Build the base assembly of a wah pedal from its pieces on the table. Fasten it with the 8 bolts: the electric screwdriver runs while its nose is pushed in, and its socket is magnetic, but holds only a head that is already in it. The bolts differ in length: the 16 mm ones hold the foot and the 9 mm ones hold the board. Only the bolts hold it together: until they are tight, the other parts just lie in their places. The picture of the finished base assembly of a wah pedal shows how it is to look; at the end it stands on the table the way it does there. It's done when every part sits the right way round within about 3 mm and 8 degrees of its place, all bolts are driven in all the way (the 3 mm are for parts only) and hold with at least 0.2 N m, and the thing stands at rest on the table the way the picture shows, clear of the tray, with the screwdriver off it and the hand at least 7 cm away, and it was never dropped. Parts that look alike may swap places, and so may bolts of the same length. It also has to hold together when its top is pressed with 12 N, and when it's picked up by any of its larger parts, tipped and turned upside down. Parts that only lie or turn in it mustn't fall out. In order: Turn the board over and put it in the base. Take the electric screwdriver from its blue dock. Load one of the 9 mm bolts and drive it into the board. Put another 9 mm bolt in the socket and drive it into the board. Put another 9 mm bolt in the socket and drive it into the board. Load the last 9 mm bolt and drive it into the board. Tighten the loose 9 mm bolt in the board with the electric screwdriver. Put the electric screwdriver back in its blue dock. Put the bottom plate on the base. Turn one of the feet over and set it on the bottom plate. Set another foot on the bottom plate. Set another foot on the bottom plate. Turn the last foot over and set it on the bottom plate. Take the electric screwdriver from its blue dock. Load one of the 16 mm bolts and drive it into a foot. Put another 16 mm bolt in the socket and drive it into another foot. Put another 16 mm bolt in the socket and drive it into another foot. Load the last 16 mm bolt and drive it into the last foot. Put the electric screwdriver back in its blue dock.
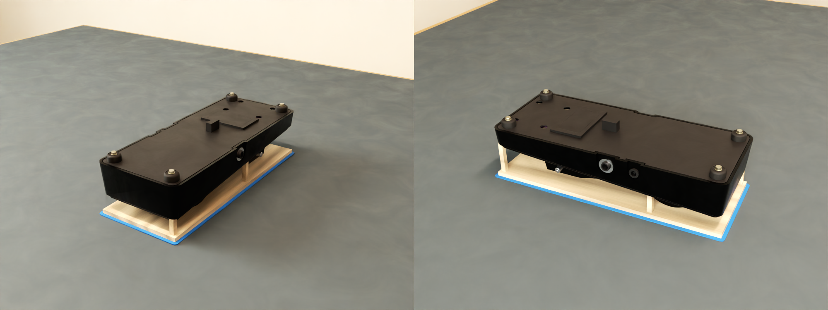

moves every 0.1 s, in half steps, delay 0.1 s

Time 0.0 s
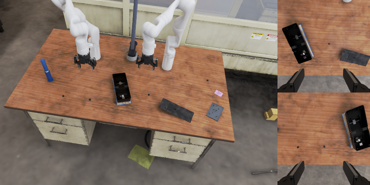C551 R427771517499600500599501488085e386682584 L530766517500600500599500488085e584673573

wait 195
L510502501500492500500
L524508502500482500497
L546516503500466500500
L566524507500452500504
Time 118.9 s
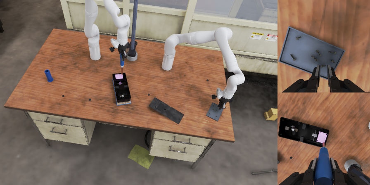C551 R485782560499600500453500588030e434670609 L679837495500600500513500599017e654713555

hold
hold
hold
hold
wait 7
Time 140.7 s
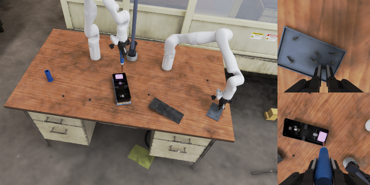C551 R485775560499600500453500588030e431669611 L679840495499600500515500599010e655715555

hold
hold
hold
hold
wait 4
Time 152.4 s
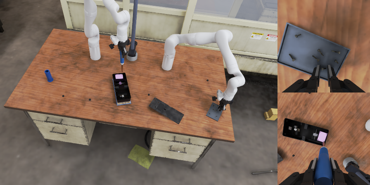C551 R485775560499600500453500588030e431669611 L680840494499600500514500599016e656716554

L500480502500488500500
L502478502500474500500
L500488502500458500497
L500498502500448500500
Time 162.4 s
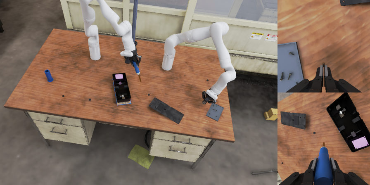C551 R513782541530595496409530528030e428676583 L646834503477597502428481567002e644703554

R572514447474448476500 L396502523488544523500
R572512447470448478500e489548425 L398502525486544523500
R574514449468448478500 L394502524484542525500
R574518451468450478500 L392502522482542525500
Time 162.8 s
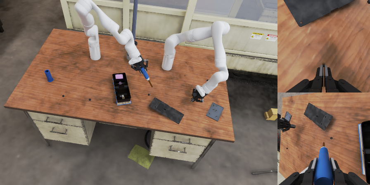C551 R530786528548587494414546479030e425689561 L621834508461592505461479589002e648704558

R574526453467454480500 L392502520482542525500
R567532463473464484500 L394502518480540525500
R558534476481478489500e529542460 L396502519480538525500
R541528489490488493500 L409502515482532521500
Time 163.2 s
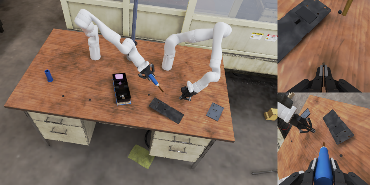C551 R543791520560580494429548448030e427699550 L602834512449586506489486598002e652708559

R526522496 L427500513485526517500
R512512497 L453500507487518513500
L470500506491512509500
L486500501496504506500
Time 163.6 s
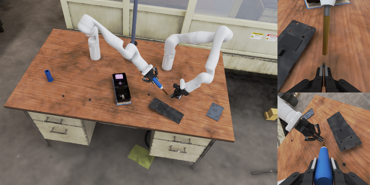C551 R549796518562578494434548443030e431703546 L586835514440580508510498599002e657714557

hold
hold
L500498500
hold
hold
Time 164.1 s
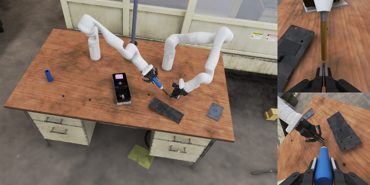C551 R549796518562578494433548443030e431703546 L584835515438578508512500599002e658716558

hold
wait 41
R504500498
R506502496
R506504498
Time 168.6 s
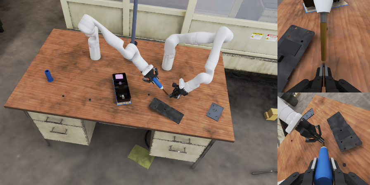C551 R550796518562578493433548443030e431703546 L584835515439579508512500599002e658716558

R504502500
R504500500
R502500500
R500502498
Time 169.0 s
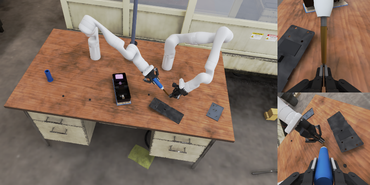C551 R551797518562578494433548443030e432704546 L584835515439579508512500599002e658716558

hold
R502500500
R502498500
R502500500
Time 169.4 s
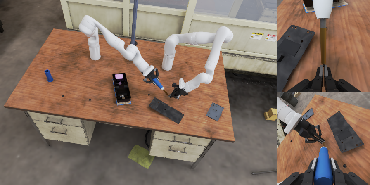C551 R551797518562578494434548443030e433704546 L584835515439579508512500599002e658716558

R500500498
R502500498
hold
R500498500 L500498500
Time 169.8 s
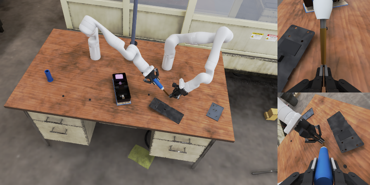C551 R551798517562578494433548443030e433705545 L584835515439579507512500599002e658716558

hold
hold
hold
L500500500
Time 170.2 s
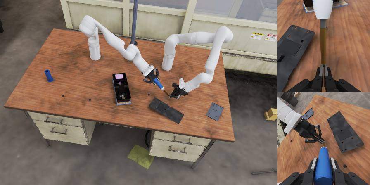C551 R551797517562578494434548443030e433704546 L584835515439579507512500599002e658715558

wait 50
R500500500
R500500502
R500502502
R498502500500504500500
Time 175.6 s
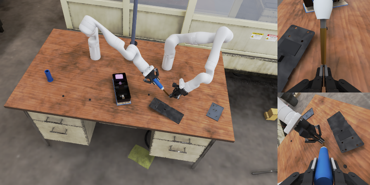C551 R551798518562578493434548443030e433704546 L584835515439579508512500599002e658716558

R500500498508514499500
R500500496518524497500
R502498496522528498500
R502498498520530497500
